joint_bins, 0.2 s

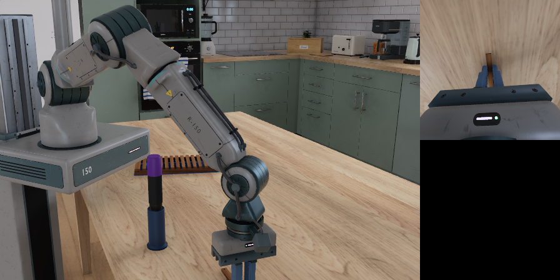R joints 30 65 22 78 -30 42 -134, 637 -179 15, 0 0 -100, -69 -73 0, 11. Torso joints 560. Base. Camera 910 -866 513, -43 86 -27, 90 45 0

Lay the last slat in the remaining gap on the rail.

128 127 128 129 128 129 128 20 128 128 128 128
